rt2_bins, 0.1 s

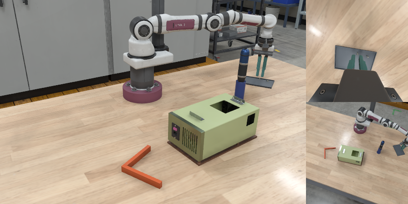R 134 564 36, 0 -1 -100, 79 61 -1, 11. Camera 1120 -579 583, -78 44 -44, 49 87 0

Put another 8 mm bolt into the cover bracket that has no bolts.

0 128 128 128 128 128 128 219
